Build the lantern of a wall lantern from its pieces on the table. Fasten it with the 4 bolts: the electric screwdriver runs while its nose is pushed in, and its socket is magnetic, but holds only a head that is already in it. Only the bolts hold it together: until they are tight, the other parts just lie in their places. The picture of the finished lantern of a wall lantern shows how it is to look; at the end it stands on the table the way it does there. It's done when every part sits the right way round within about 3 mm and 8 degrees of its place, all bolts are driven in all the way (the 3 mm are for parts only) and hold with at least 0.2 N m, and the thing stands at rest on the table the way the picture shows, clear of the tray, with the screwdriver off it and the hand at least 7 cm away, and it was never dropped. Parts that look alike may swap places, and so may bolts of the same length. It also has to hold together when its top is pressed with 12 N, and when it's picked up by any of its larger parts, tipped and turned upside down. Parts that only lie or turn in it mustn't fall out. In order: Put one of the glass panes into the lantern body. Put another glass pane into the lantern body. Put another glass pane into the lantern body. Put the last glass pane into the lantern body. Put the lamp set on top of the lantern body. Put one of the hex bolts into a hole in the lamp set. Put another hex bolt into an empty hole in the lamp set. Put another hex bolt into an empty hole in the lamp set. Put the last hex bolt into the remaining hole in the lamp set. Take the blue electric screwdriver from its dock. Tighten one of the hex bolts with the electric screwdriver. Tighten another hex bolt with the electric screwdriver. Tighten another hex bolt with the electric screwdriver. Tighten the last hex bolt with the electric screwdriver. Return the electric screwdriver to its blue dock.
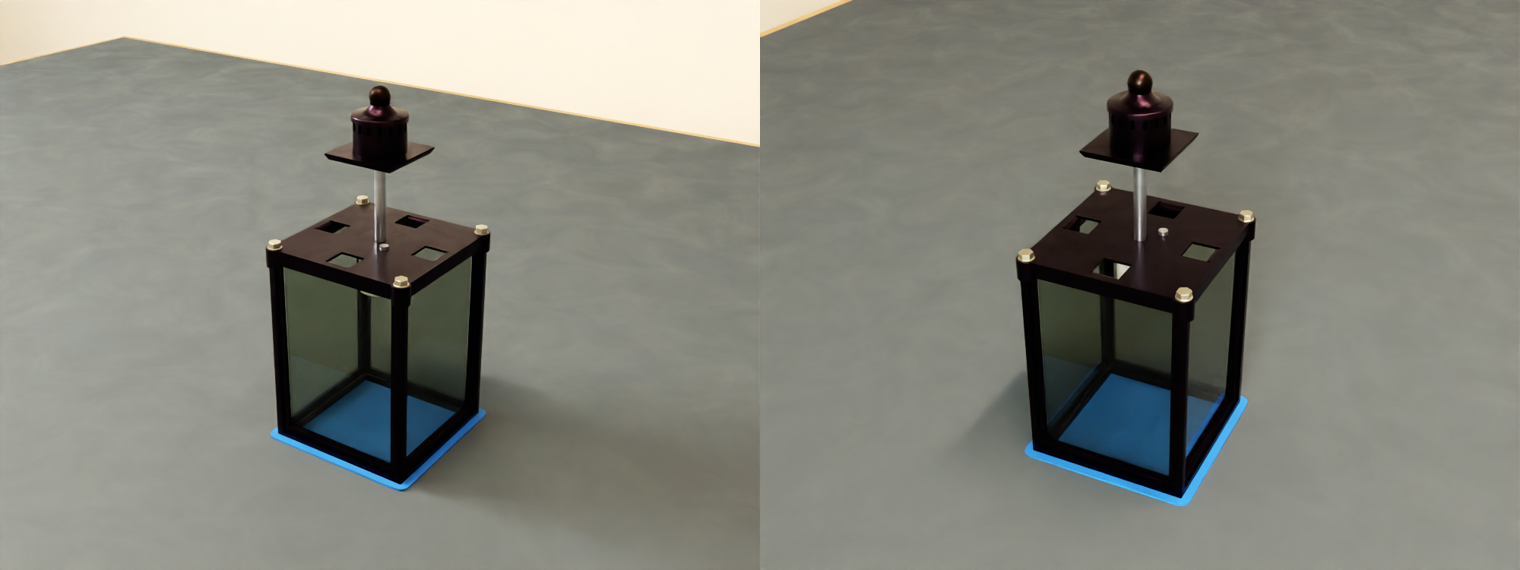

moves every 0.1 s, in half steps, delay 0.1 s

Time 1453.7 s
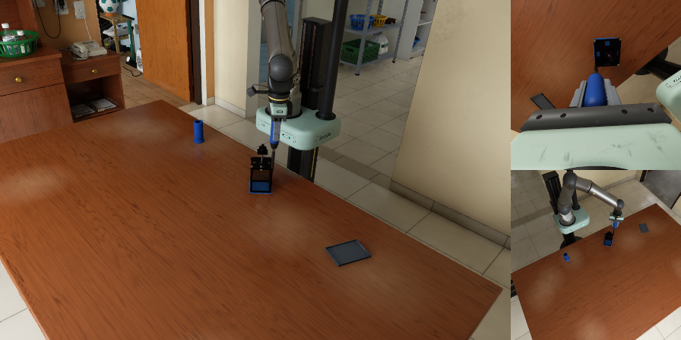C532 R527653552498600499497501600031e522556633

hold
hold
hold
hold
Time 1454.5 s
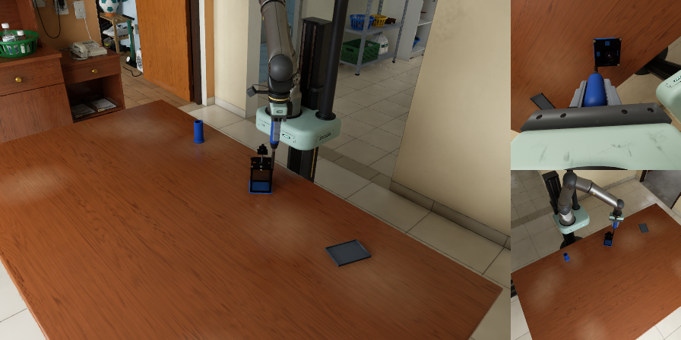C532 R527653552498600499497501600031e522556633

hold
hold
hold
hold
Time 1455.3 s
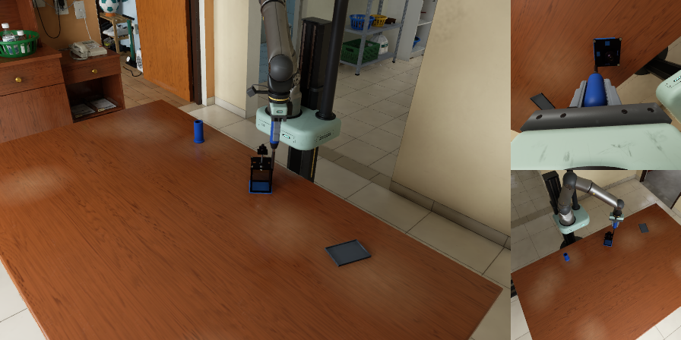C532 R527653552498600499497501600031e522556633

hold
hold
hold
hold
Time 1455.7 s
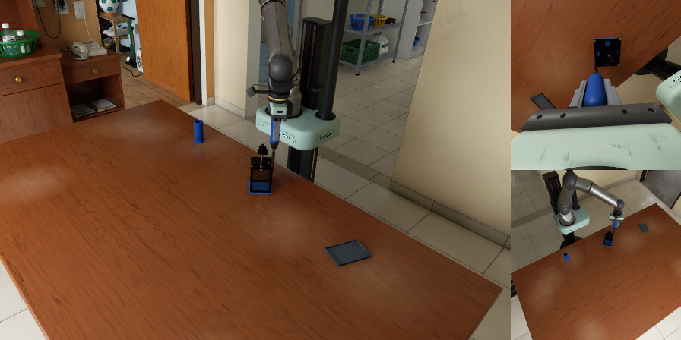C532 R527653552498600499497501600031e522556633

hold
hold
hold
hold
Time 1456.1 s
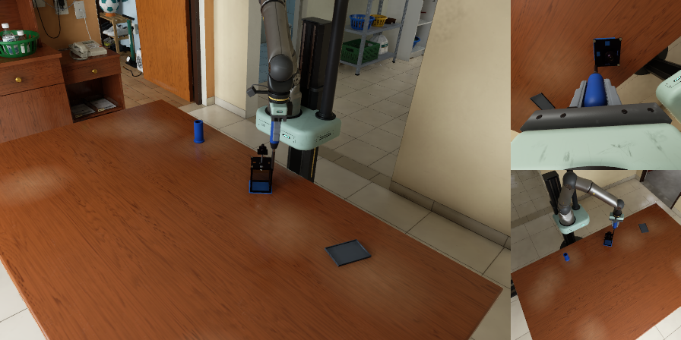C532 R527653552498600499497501600031e522556633

hold
hold
hold
hold
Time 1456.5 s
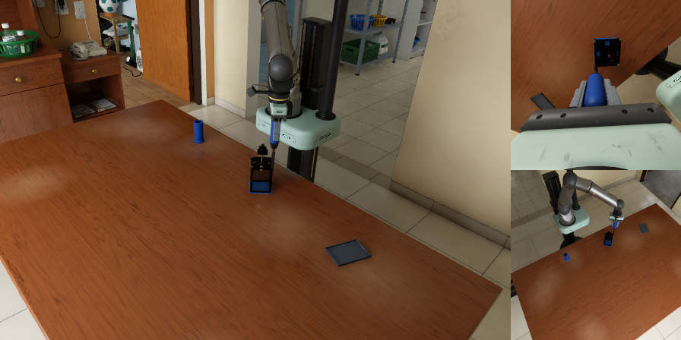C532 R527653552498600499497501600031e522556633

hold
hold
hold
hold
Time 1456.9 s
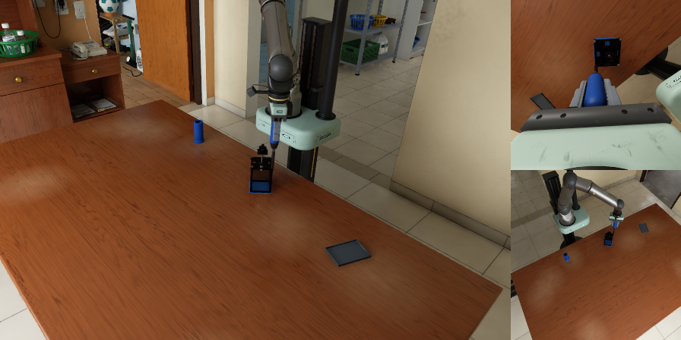C532 R527653552498600499497501600031e522556633

hold
hold
hold
hold
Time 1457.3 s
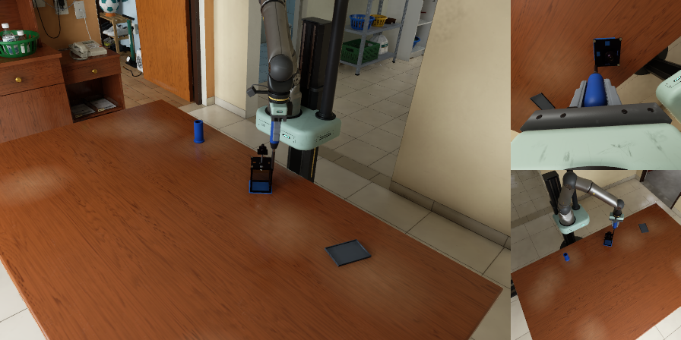C532 R527653552498600499497501600031e522556633

hold
hold
hold
hold
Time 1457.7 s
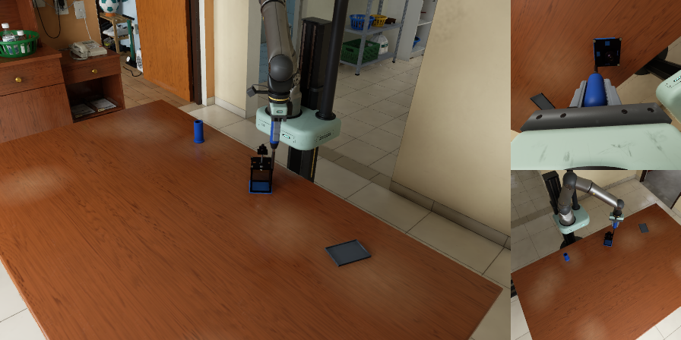C532 R527653552498600499497501600031e522556633

hold
hold
hold
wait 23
R498502500e502508502
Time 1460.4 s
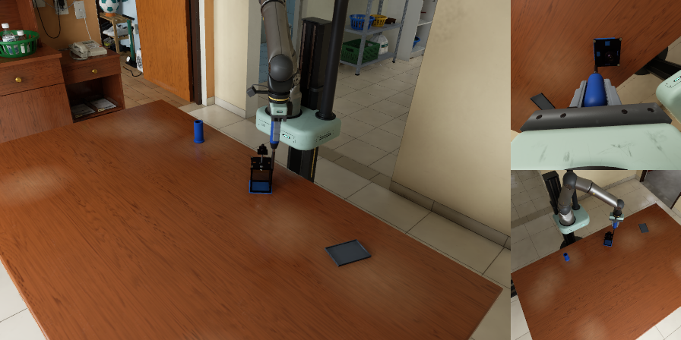C532 R527653552498600499497501600031e522556633

R498504500
hold
R500504500
hold
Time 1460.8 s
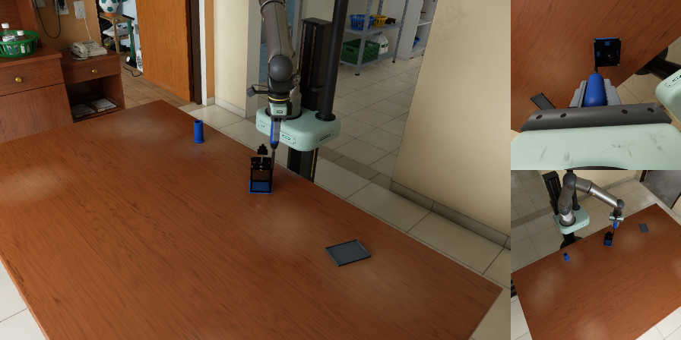C532 R527654552498600499497501600031e522557633

hold
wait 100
R500506500
R498508500
R498508500
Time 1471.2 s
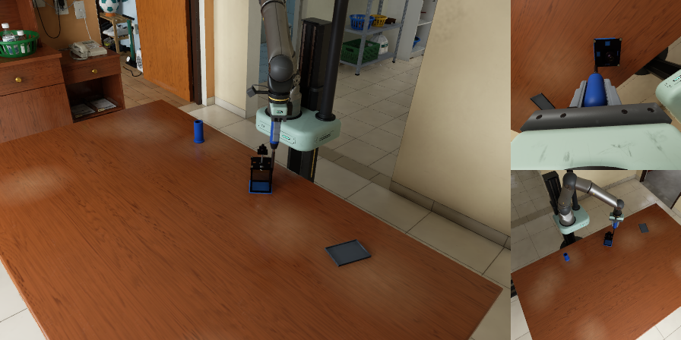C532 R527654552498600499497501600031e522557633

hold
R500508500
hold
R500508500
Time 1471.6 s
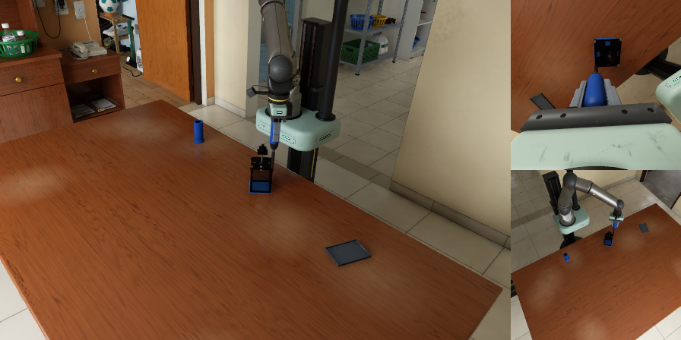C532 R527654552498600499497501600031e522557633

hold
R498510500
hold
hold
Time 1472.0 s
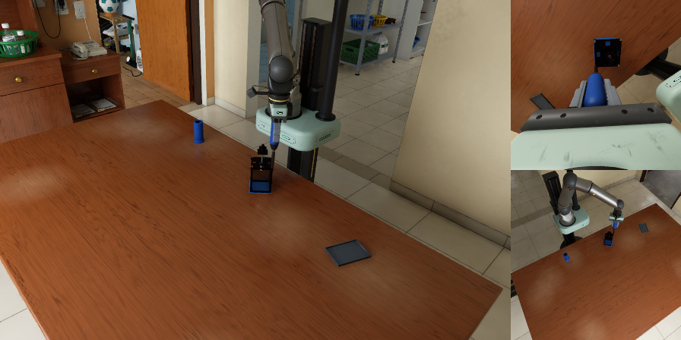C532 R527654552498600499497501600031e521558633

hold
R500510500
hold
hold
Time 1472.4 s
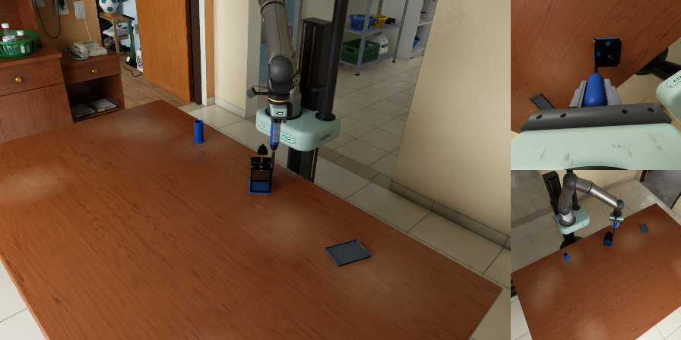C532 R527655552498600499497501600031e522558633

hold
hold
hold
hold
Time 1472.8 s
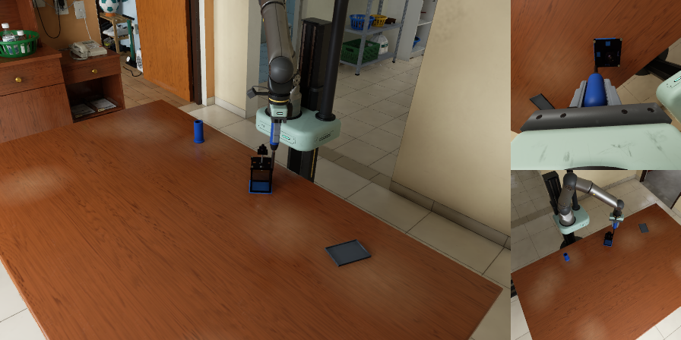C532 R527655552498600499497501600031e522558633

R498510500
hold
hold
hold
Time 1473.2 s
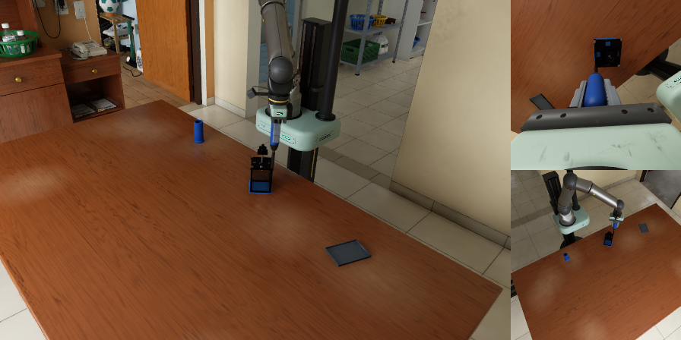C532 R527655552498600499497501600031e521558633

hold
hold
hold
hold
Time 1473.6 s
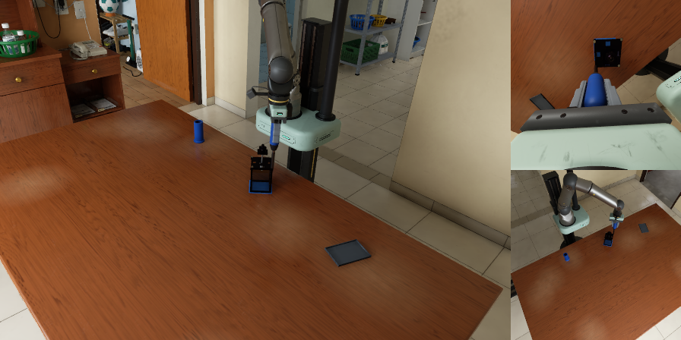C532 R527655552498600499497501600031e521558633

R500510500
hold
hold
hold
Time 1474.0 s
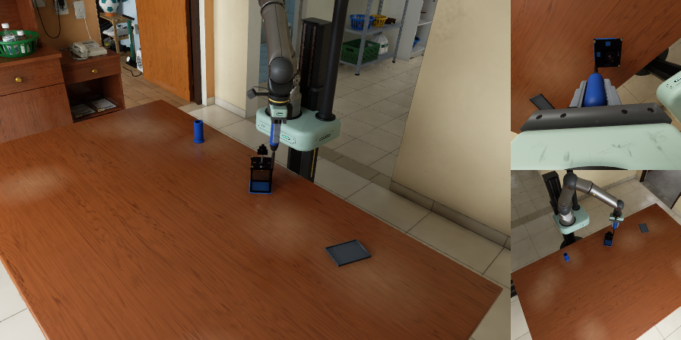C532 R527655552498600499497501600031e521558632

hold
hold
hold
R498510502
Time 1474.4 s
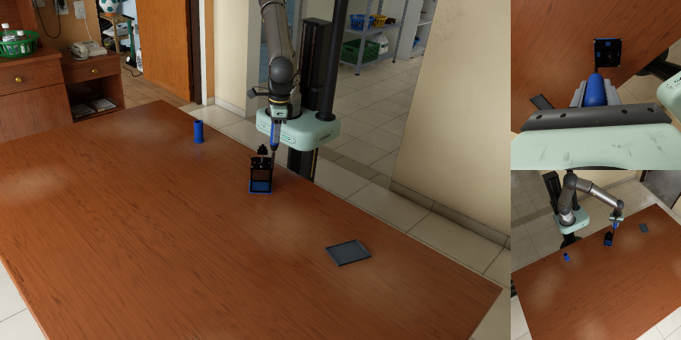C532 R527655552498600499497501600031e521558632

hold
hold
hold
hold
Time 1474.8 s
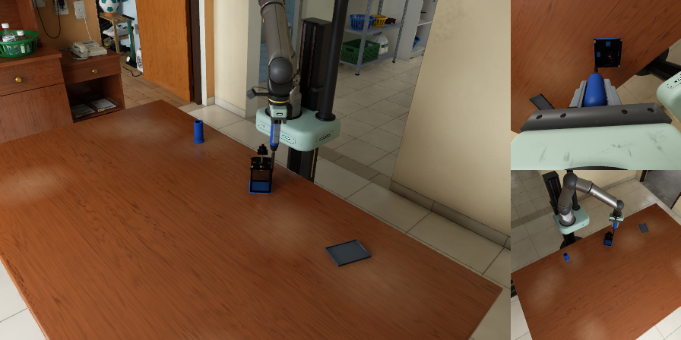C532 R527655552498600499496501600031e521558633

hold
R500510500
hold
hold
